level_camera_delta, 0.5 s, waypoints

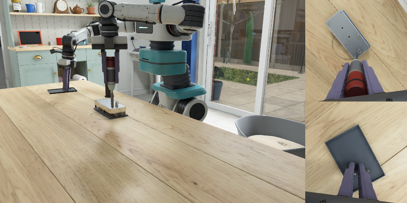R -488 333 1553, -14 99 2, 16 0 99, 10. L -158 199 1070, 0 100 0, 100 0 6, 31. Base. Camera 1112, 0 26 97, 100 0 0

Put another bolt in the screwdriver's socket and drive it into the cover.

R500504500 L500506500500500500469 B500500500
